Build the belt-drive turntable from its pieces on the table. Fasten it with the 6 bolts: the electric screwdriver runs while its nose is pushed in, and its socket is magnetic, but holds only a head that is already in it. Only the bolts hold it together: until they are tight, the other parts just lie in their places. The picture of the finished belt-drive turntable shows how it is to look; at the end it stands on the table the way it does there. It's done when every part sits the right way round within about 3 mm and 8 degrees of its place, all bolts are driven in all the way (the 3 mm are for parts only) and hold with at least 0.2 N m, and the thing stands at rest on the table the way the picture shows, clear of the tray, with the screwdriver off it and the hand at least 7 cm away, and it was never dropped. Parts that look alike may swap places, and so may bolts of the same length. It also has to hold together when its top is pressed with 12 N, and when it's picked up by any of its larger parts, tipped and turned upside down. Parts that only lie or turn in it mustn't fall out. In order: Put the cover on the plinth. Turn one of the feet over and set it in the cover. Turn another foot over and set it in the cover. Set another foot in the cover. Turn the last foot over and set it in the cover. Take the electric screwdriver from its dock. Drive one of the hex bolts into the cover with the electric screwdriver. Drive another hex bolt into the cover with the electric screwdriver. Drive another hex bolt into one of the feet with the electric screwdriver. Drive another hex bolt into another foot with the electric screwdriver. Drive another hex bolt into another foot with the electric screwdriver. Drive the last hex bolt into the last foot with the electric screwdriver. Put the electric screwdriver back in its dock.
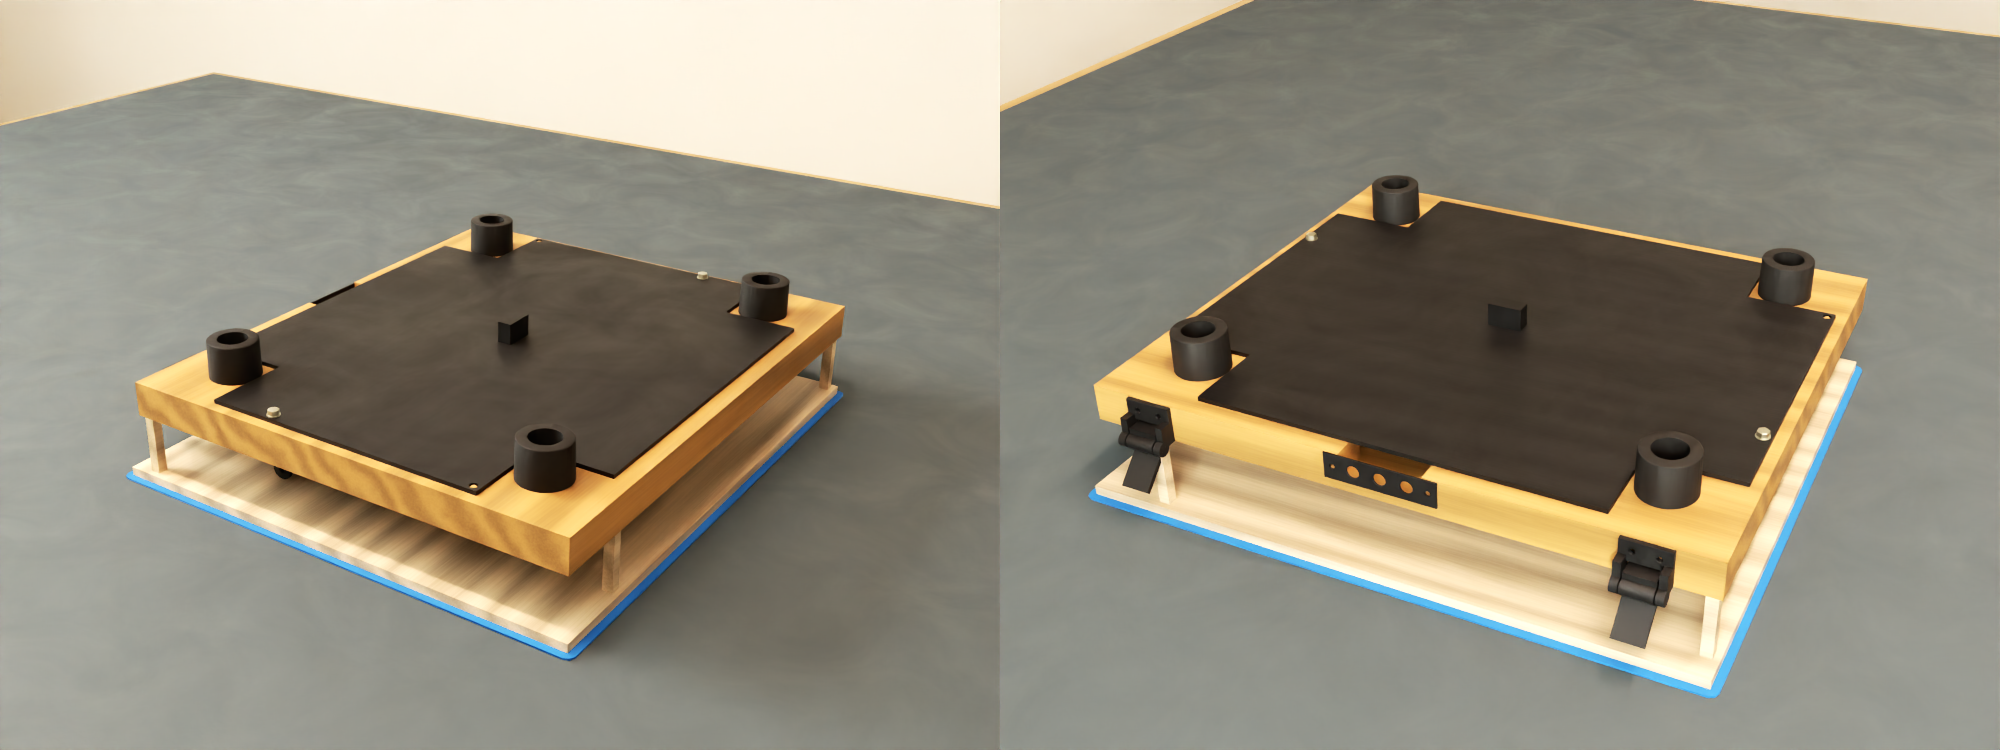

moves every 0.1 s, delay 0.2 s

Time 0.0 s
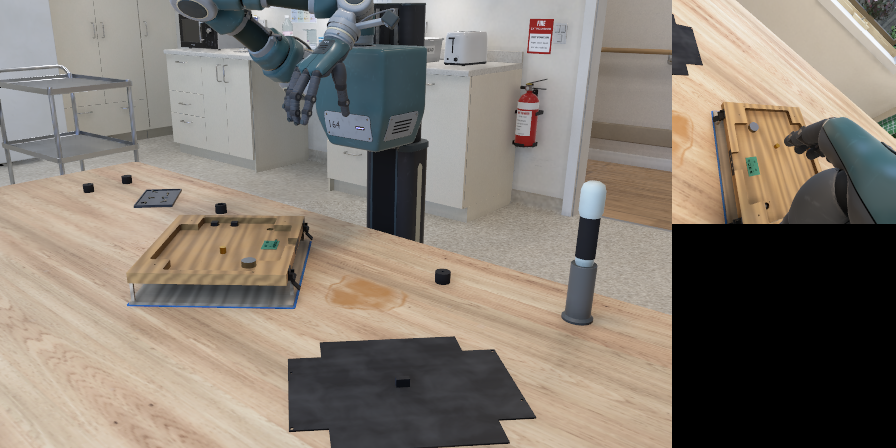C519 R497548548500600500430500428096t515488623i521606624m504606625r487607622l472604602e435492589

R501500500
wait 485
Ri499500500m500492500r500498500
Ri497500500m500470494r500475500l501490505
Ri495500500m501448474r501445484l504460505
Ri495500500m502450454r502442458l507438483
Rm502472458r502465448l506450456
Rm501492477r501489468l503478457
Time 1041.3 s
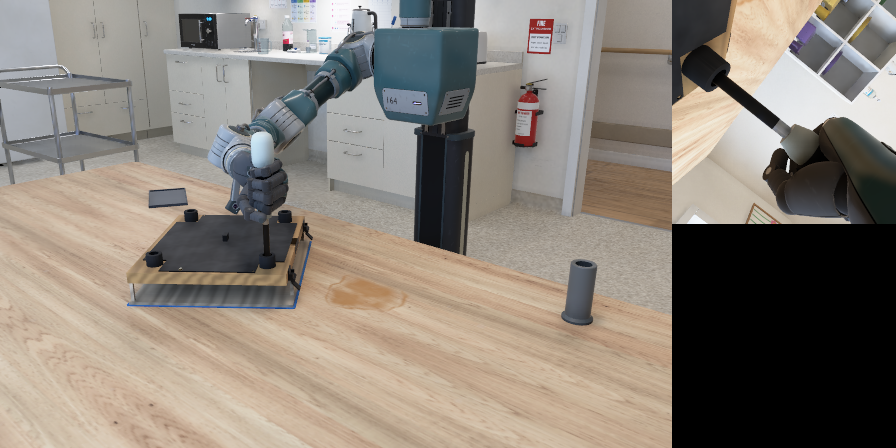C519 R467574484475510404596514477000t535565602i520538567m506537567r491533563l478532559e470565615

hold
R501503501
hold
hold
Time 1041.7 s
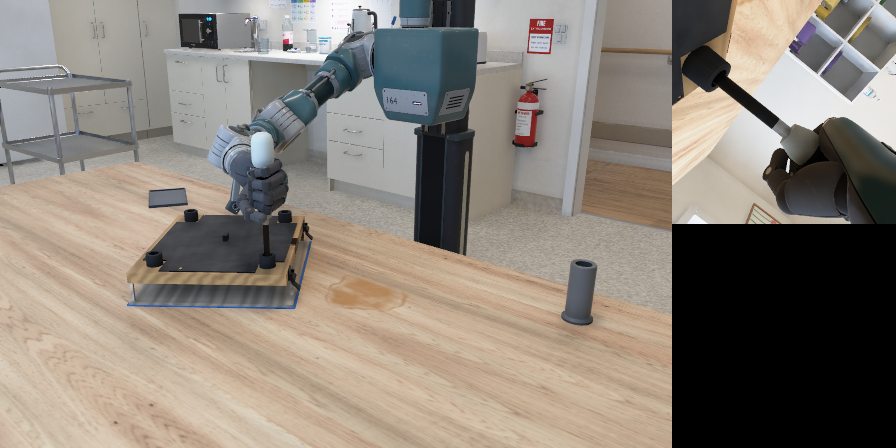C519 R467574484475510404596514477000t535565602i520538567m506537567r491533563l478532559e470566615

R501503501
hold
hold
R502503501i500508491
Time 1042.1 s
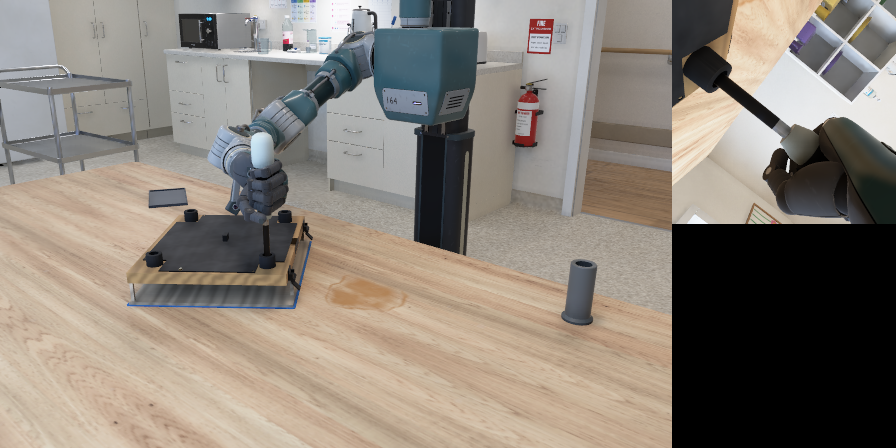C519 R467574484475510404596514477000t535565602i520538567m506537567r491533563l478532559e470566615

hold
R501503500
hold
hold
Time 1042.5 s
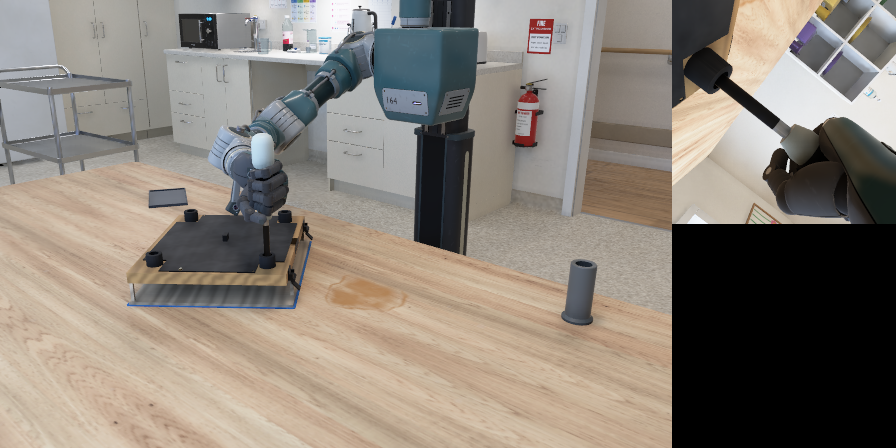C519 R467574484475510404596514477000t535565602i520538567m506537567r491533563l478532559e471566615

hold
hold
hold
R501503500e501500500
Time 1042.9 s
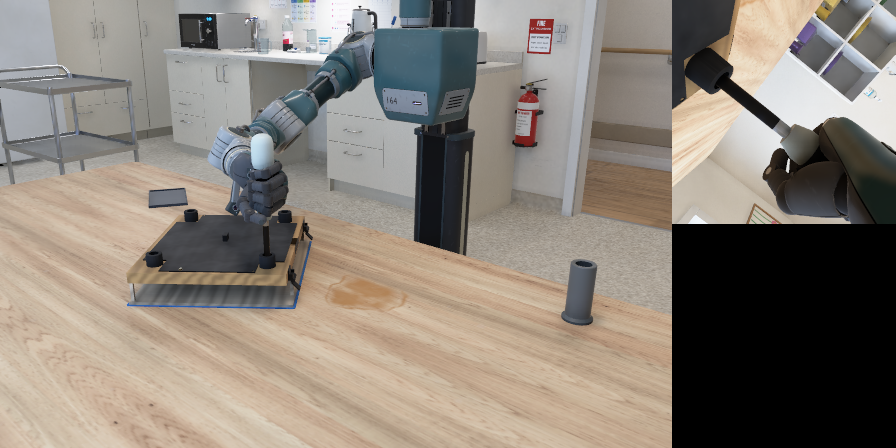C519 R467574483475511404596514477000t535565602i520538567m506537567r491533563l478532559e471566614

hold
R501503500e500500500
Ri501508490
hold
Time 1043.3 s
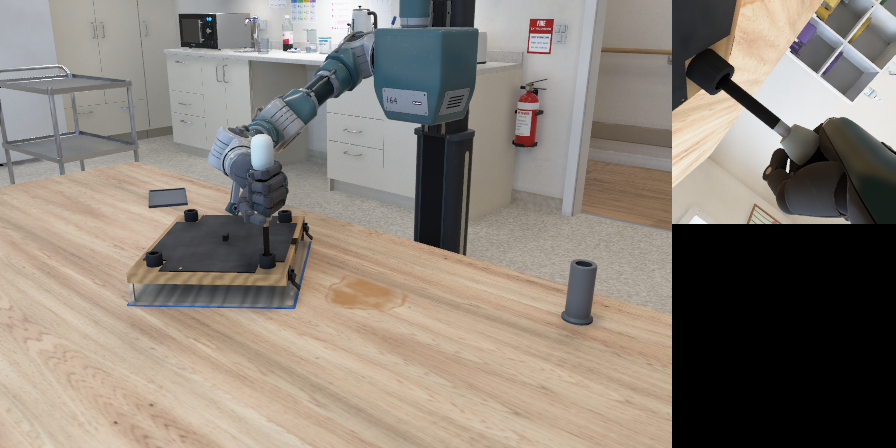C519 R467575483475511404596513477000t535565602i520538567m506537567r491533563l478532559e470565614

Rr498509493
hold
Rl500508489
hold
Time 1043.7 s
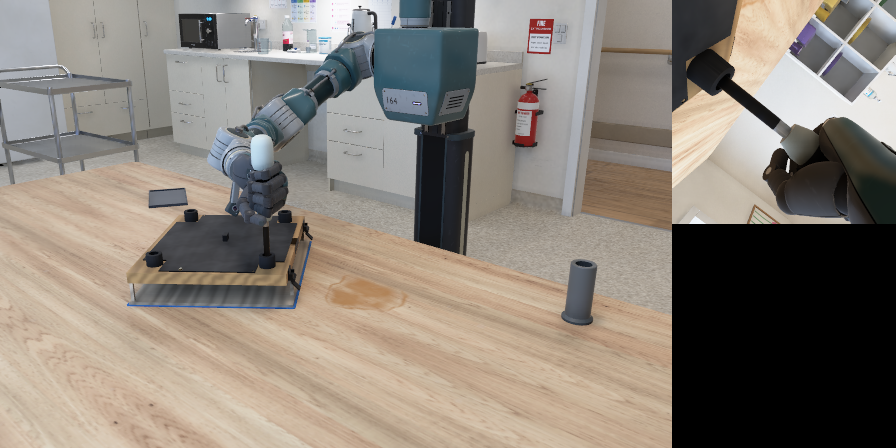C519 R467575483476511404596513477000t535565602i520538567m506537567r490533563l478532559e470564614

R502502501r499509492
hold
Rr500509492
hold
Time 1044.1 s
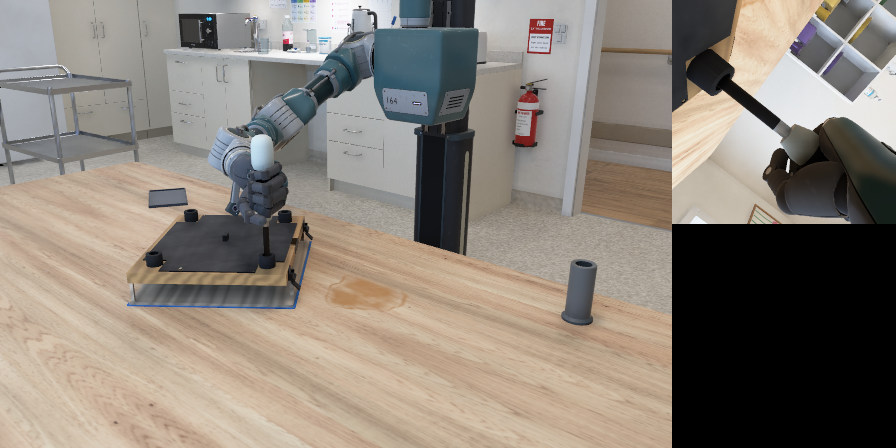C519 R467575483475511404596514477000t535565602i520538567m506537567r490533563l478532559e470564615

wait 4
Rr499509493
hold
R502501501
R502498501
R503495501
R502492502
R502488502
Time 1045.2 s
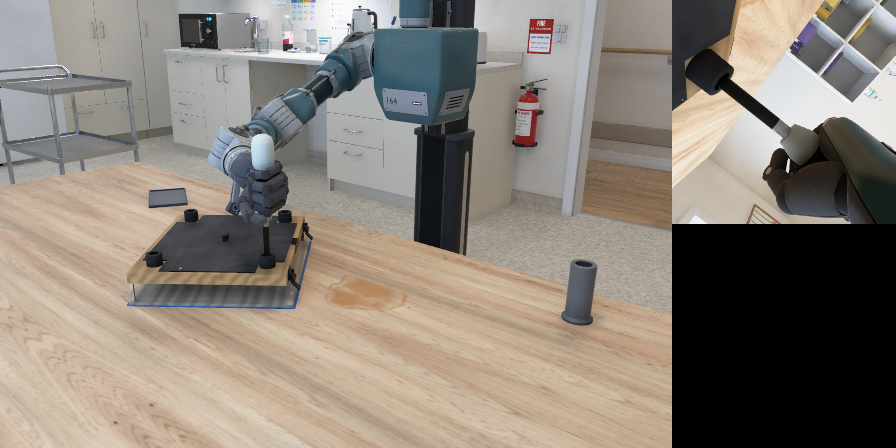C519 R467574483475511404596514477000t535565602i520538567m506537567r491533563l478532559e469564615

R502481502
R501480501
R501482500m499508493
R501487500
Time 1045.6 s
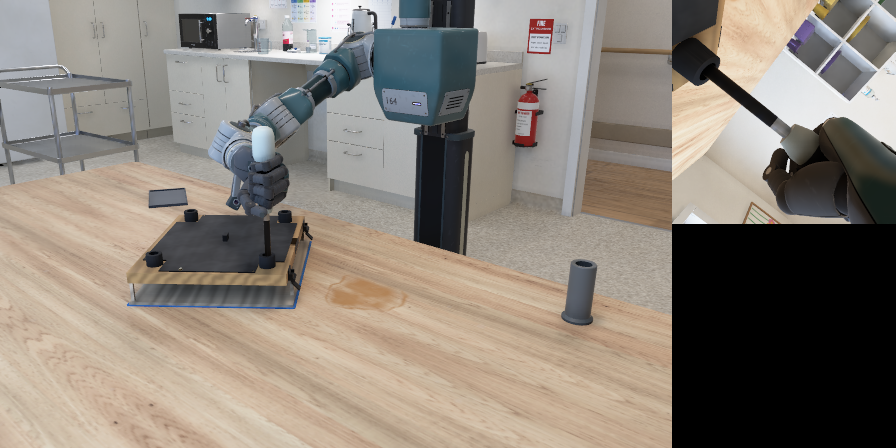C519 R467568484475509404596514477000t535565602i520538567m506537567r491533563l478532559e467562616

R501493501
hold
Rl501508490
hold
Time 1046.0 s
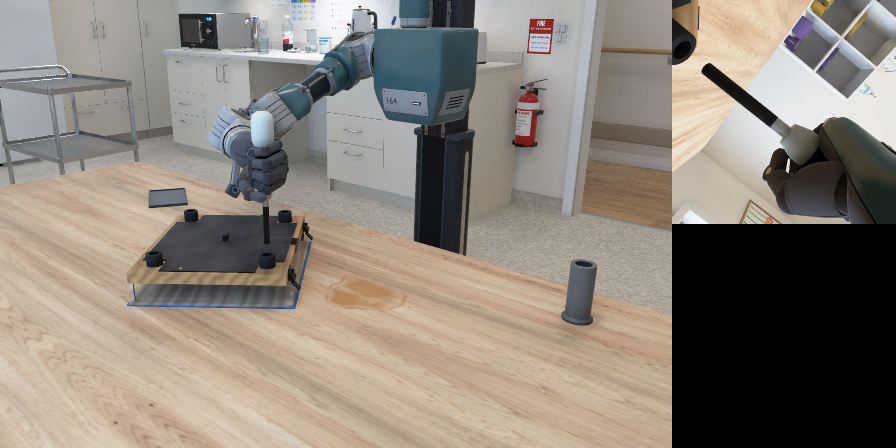C519 R467565484475509404596513476000t535565602i520538567m505537567r491533563l478532559e466561616

hold
Rm500508494
Ri501508491
hold
hold
hold
hold
hold
Rr499509492l500508490
Rm500508493
hold
hold
hold
hold
Ri501508490
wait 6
Rm501508494
hold
Ri500508490
hold
Rm500508493
hold
Rm499508493
hold
hold
hold
Rm500508494
hold
hold
hold
hold
hold
Ri501508490
hold
Rr500509493
hold
hold
hold
hold
hold
Rr499509492
hold
hold
hold
hold
hold
Rr498509493
hold
Rl501508491
hold
hold
Rm500507493
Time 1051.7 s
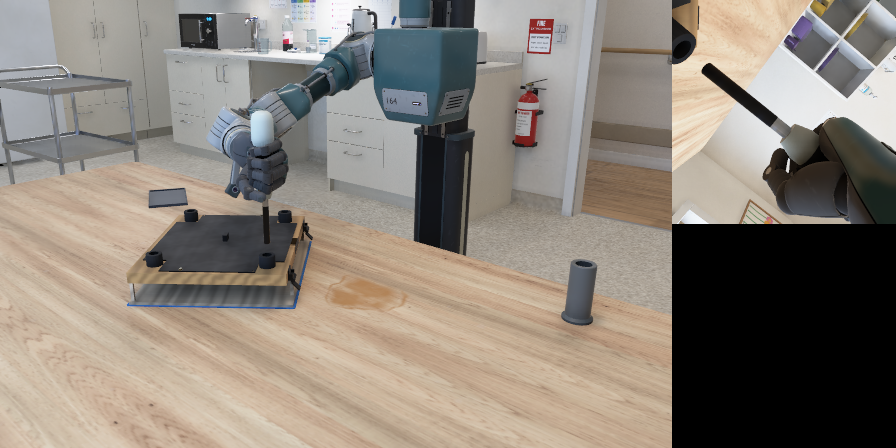C519 R467565484475509404596513476000t535565602i520538567m506537567r491533563l478532559e466561616

hold
Rr500509492l500508490
hold
hold
hold
hold
hold
Rr499509492
hold
hold
hold
hold
hold
Rm499508494
hold
hold
hold
hold
hold
Rm500508494
hold
Rr498509492
hold
hold
hold
hold
hold
Rm501507493r499509493
hold
hold
Rr500509492
hold
hold
Rm499508494
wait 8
Rr499509492
hold
hold
hold
hold
hold
Rl500508489
hold
Rr498509493
Rm500507493
Rl500508490
hold
hold
Rr499509492
hold
hold
hold
Rr500509493
Rm500508494
hold
R502498501
R502493500
R502486500
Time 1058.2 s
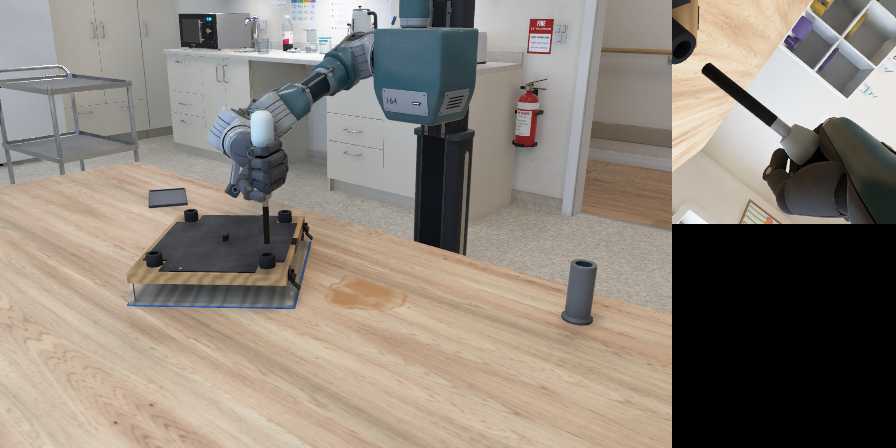C519 R467565484475509404596513476000t535565602i520538567m506537567r491533563l478532559e466561616

R502483501
R501485501i500508490
R501491501l501508490
R501495501
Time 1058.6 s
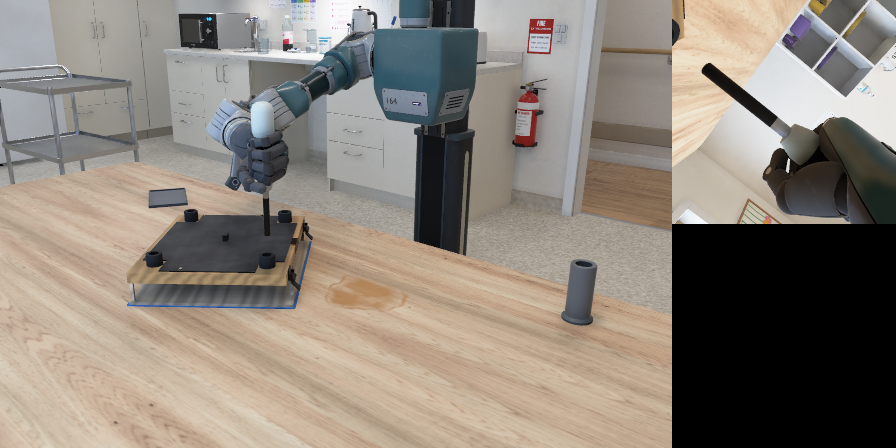C519 R467560484475509404596513476000t535565602i520538567m506537567r491533563l478532559e465558616

Rr499509492
hold
hold
hold
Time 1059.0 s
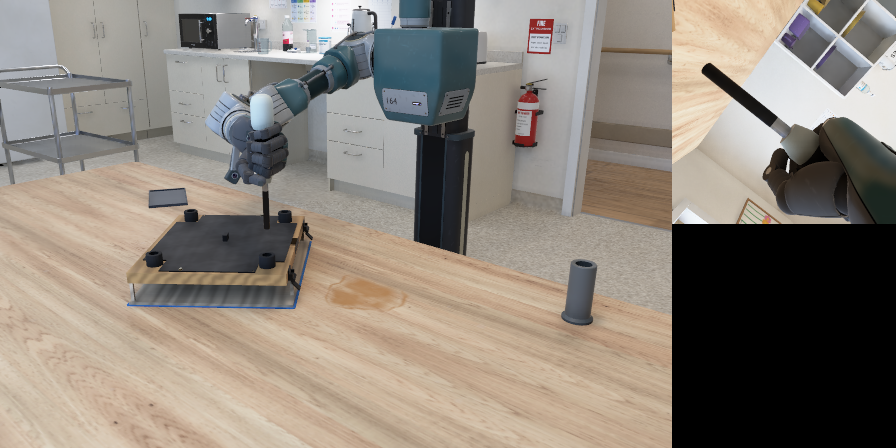C519 R467559484475509404596513476000t535565602i520538567m506537567r491533563l478532559e464557616

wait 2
B501504506
Rl500508490 B504512518
B506521532
B508530545
Rr498509493 B510538556
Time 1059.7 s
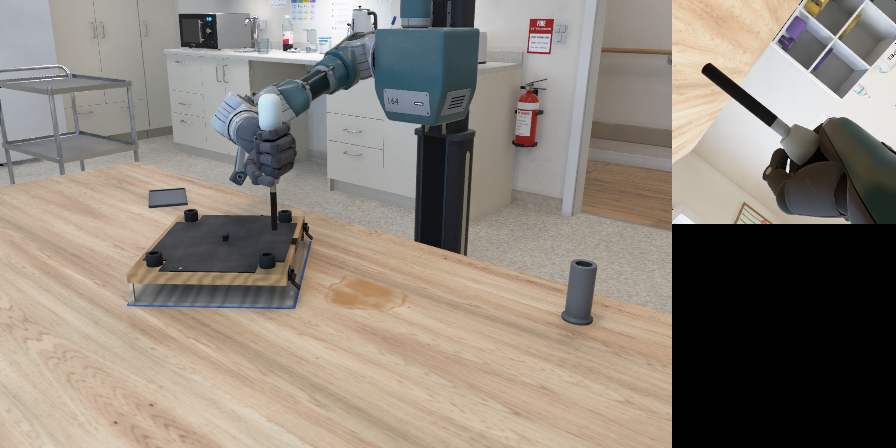C519 R481559473482509402598513483000t535565602i520538567m506537567r491533562l478532559e469557607

Ri501507490 B512544564
B512548571
B512551575
B512552577
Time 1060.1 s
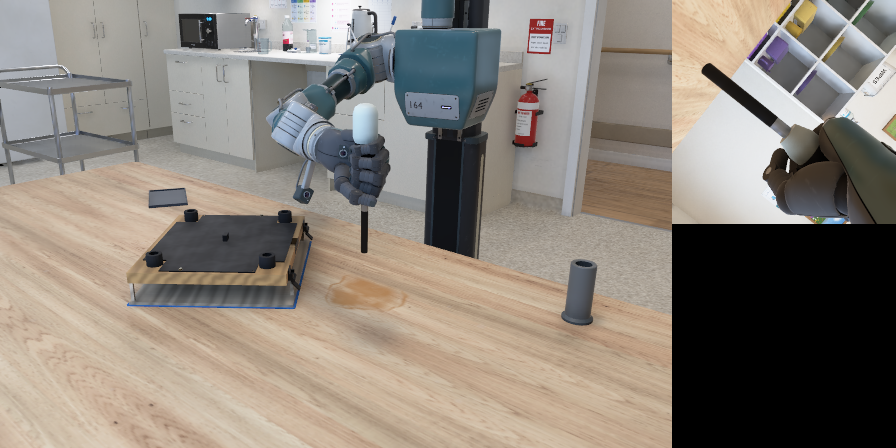C519 R529559444501509400599513502000t535565602i520538567m506537567r490533563l478532559e489557575

B513551575
Rr499509492 B512548572
B511544565
B510538557
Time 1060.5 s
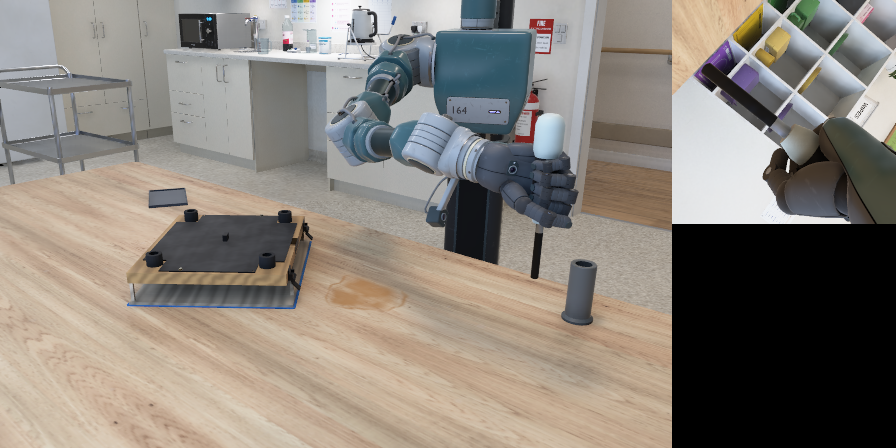C519 R582559425520509402597514521000t535565602i520538567m506537567r490533563l478532559e521557543

Rr500509493 B508531546
B506523535
Ri501508490 B504514521
hold
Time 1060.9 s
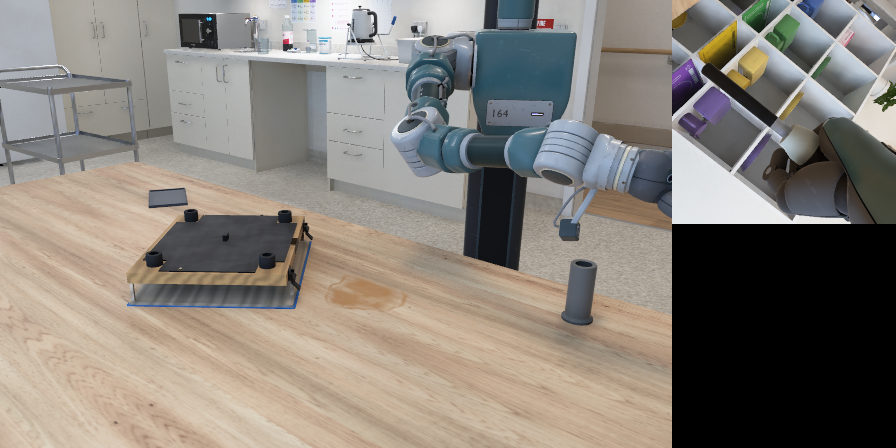C519 R623559418534509406593514535000t535565602i520538566m506537567r491533562l478532559e545557526

hold
hold
hold
Rr499509493
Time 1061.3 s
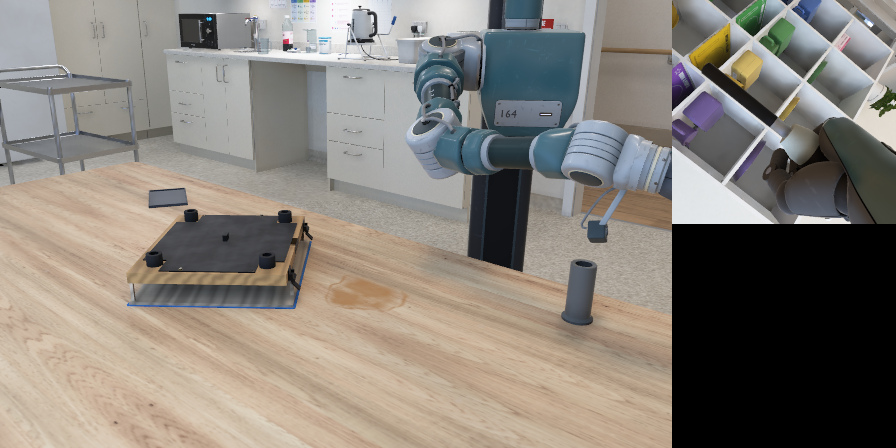C519 R625559418535509407592513536000t535565602i520538566m506537567r491533563l478532559e547557525

hold
Rl501508491
hold
hold
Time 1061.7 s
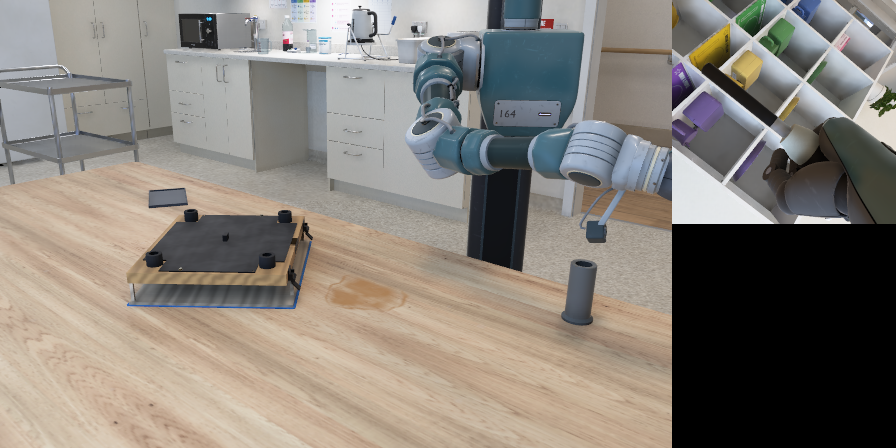C519 R626559418535509407592513536000t535565602i520538566m506537567r491533563l478532559e547557524

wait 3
Ri500508491l500508491
Rr498509493
hold
hold
Rr499509492
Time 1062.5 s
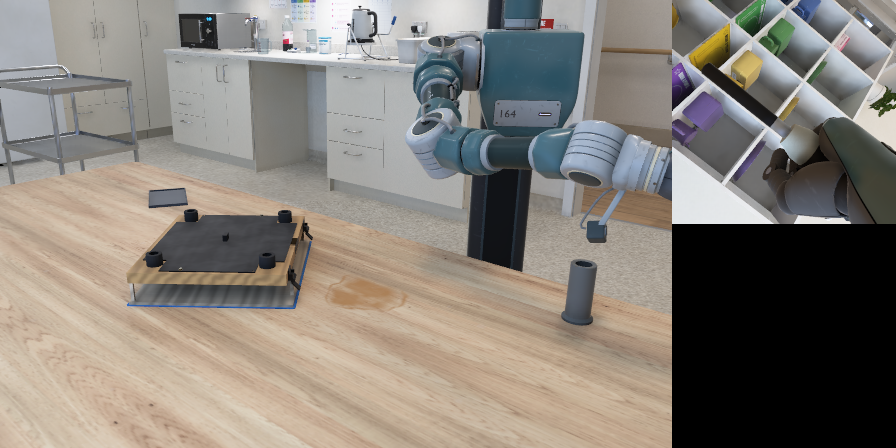C519 R626559418535509407592513536000t535565602i520539567m506537567r490533563l478532559e547557524

hold
R500499505501498501500l500508490
R498500511502495502500
R495500518503491502500
R493501524504488502500
R492500529504485503500
R492499532504483503500
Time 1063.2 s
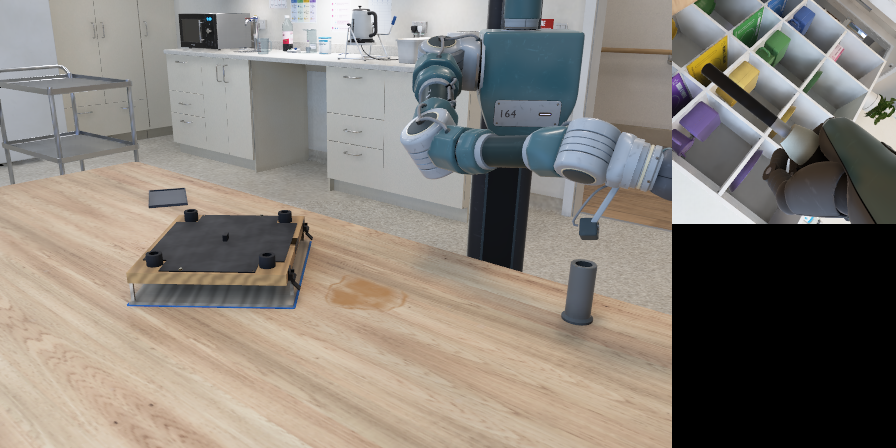C519 R625559424544512411588514545000t535565602i520539567m506537567r490533563l478532559e542558526

R491499532503483502500r500509492
R491500532503482501500
R491499531502482500500
R491498530501482500500
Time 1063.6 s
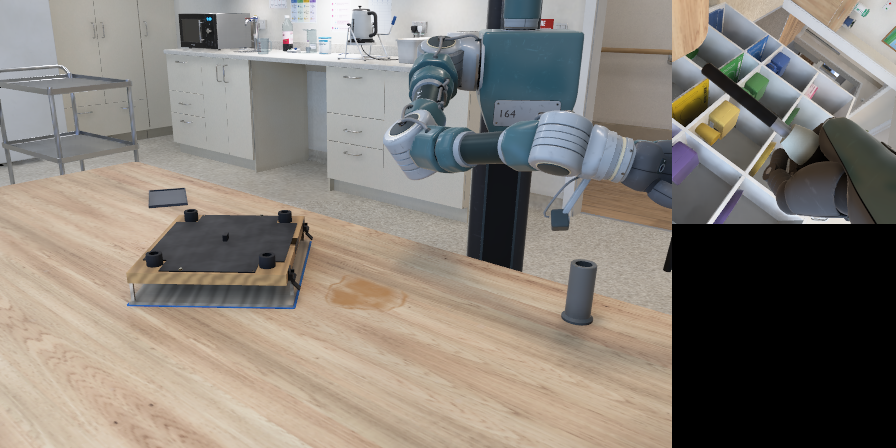C519 R622560437563517424575515565000t535565602i520539567m506537567r491533562l478532559e536559528

R491498531501482499500
R490498533501482499500i501507490
R488498534500482498500
R487497533499482497500
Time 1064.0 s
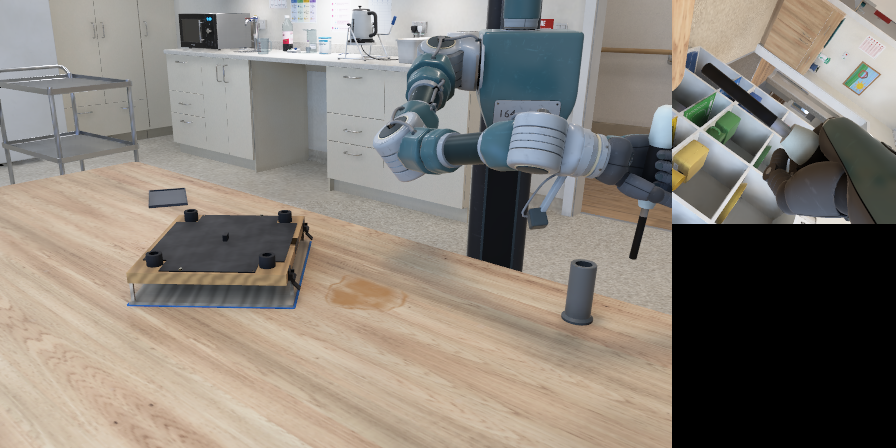C519 R618559451580517443556513582000t535565602i520539567m506537567r491533562l478532559e532560530

R487499529499483497500r499509493
R490504524499485497500
R492508520500488498500
R494510516500491498500
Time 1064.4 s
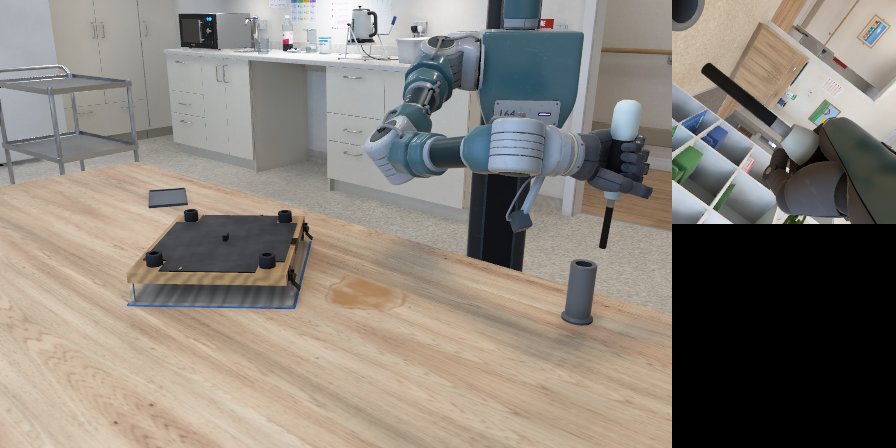C519 R613559466593511466533513594000t535565602i520538567m506537567r491533563l478532559e530562531

R496508511500494499500
hold
R500500502500499501500
hold
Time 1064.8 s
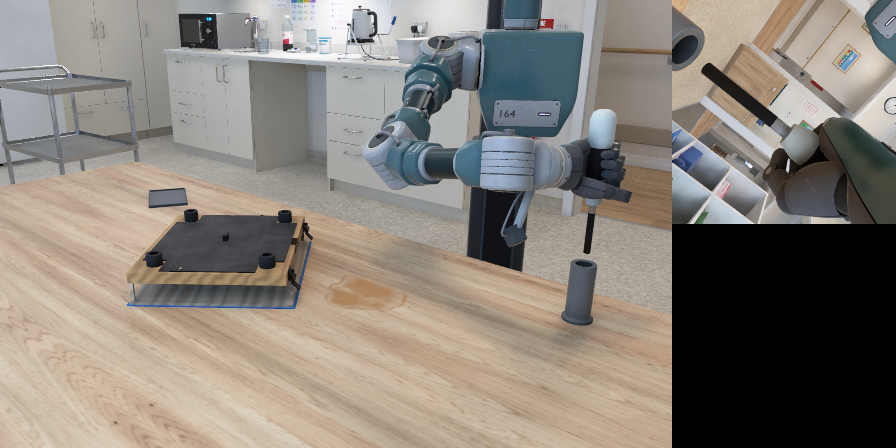C519 R610563470596508474525513596000t535565602i520538567m506537567r491533563l478532559e529564532

R501499501r498509493
hold
hold
hold
hold
Rr499509492
hold
hold
Rl500508490
hold
hold
hold
Ri501508491
Rr500509493
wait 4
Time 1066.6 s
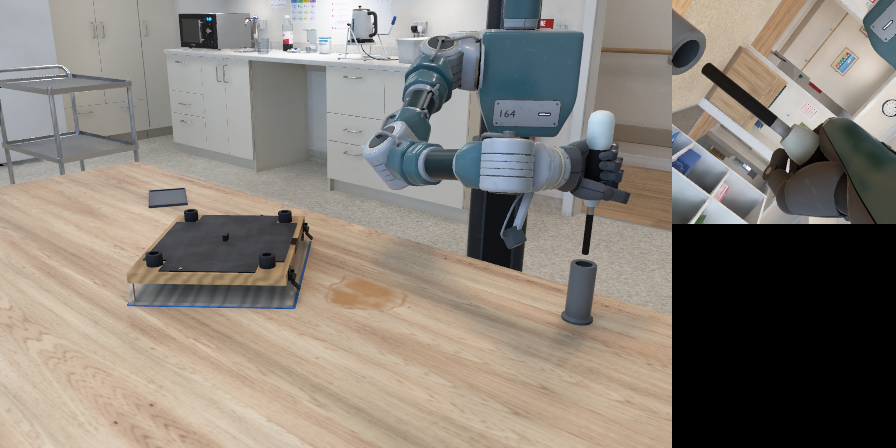C519 R610563470596508475524513596000t535565602i520538567m505537567r490533562l478532559e530564532

hold
hold
hold
Rr499509493l501508489
hold
hold
hold
Ri500508490m499508494r498509492l500508490
hold
hold
Rr499509493
Rm500508494
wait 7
Rm500508494
hold
Ri501508491l500508491
hold
hold
hold
hold
Rr500509493
hold
Rl501508490
hold
hold
hold
hold
hold
Rr499509492
hold
hold
Rr498509493
R502504502499500502500
R503514502
R503523502i501507490l500508490
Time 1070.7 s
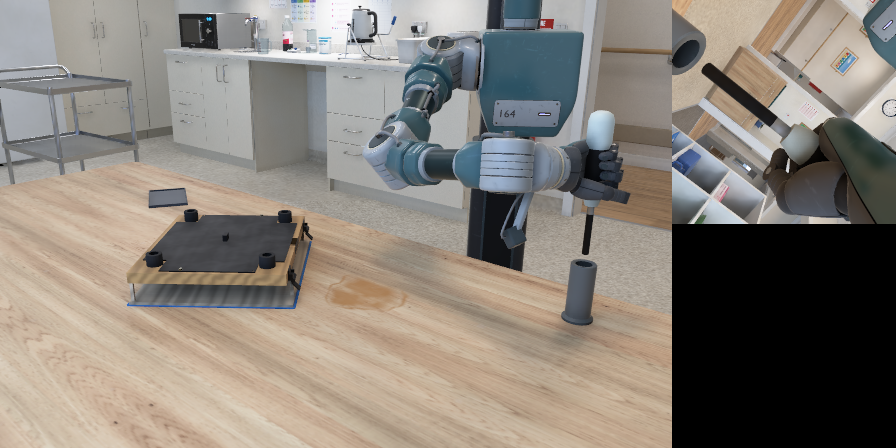C519 R611564470596509475524514596000t535565602i520539567m505537567r490533563l478532559e530564532

R501527501
R500528500
R501528500
R502526501
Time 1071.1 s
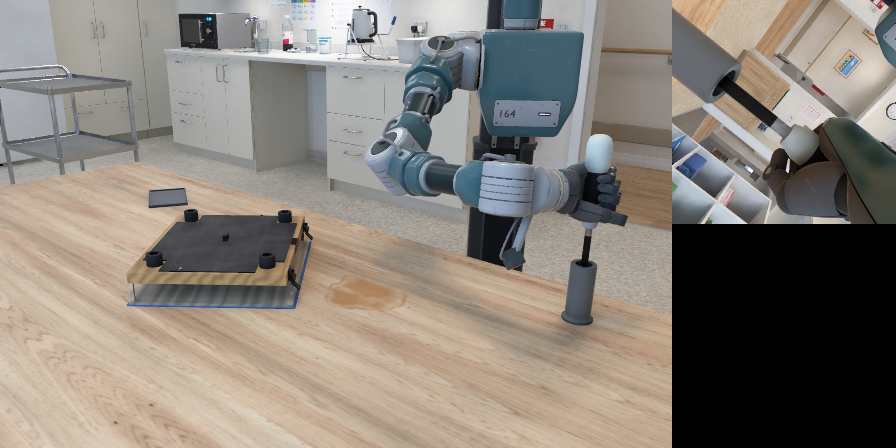C519 R611576470596509475524514596000t535565602i520538567m505537567r490533563l478532559e531568534

R501521501r499509492
R500514502
R500506502
hold
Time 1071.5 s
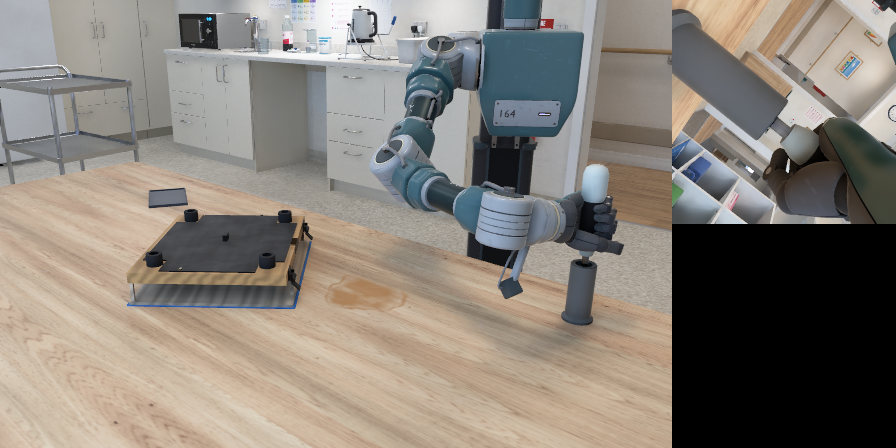C519 R611584470596509475524514596000t535565602i520538567m505537567r490533562l478532559e533571535

hold
Rm500507493
hold
Rr500509493
Rl500508491
Rm500508494
hold
Ri500508491
hold
Rr499509493
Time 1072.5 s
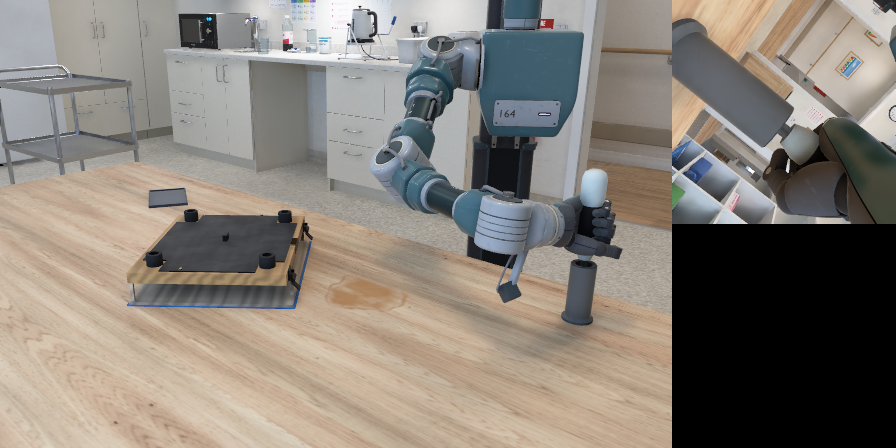C519 R611584470596509475524514596000t535565602i520539567m506537567r491533563l478532559e533571535

hold
hold
hold
hold
hold
Rr498509492l500508490
hold
hold
hold
hold
hold
Ri501508490
hold
Rr499509493
hold
hold
hold
Rr500509492
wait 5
Rr499509493
hold
hold
hold
Rm499508494
hold
hold
Rr498509493
Rl501508490
Rm500508494
hold
hold
Rr499509492
hold
Rl500508490
hold
hold
hold
hold
R501500501r500509493
R501502500
R500504500m500508493
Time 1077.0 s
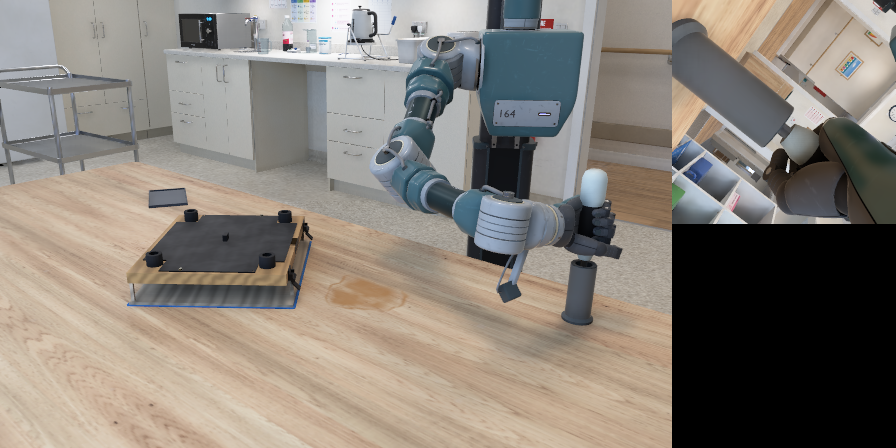C519 R611584470596509474524514596000t535565602i520539567m505537567r491533562l478532559e533571535

R500505500
R501505501
R502505501
R502504502
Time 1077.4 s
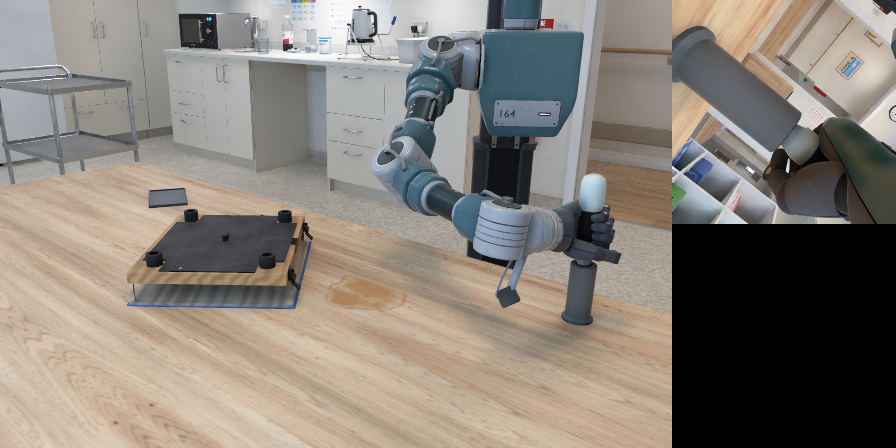C519 R610587470596509475524514596000t535565602i520539567m505537567r491533563l478532559e534572535

R501505502r499509492
R501505501
R501503501
R501499501
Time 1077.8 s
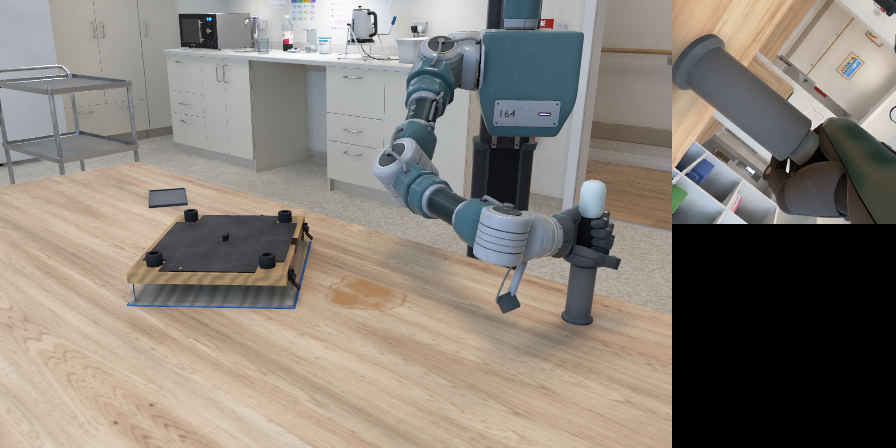C519 R611589470596509475524514596000t535565602i520538566m505537567r491533562l478532559e534572535

hold
hold
Rm500508494r498509493
hold
hold
